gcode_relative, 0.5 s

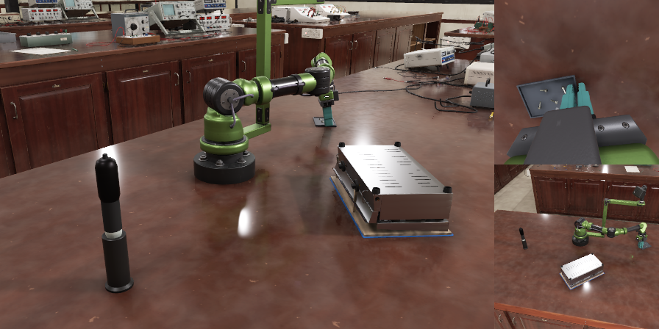R 0 588 19, 14 10 -98, 58 -82 0, 10. Camera 789 -906 479, -58 74 -35, 79 62 0

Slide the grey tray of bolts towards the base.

G91 G1 X0.2 Y-0.6 Z-0.8 A0.0 B0.0 C0.0 S0.0
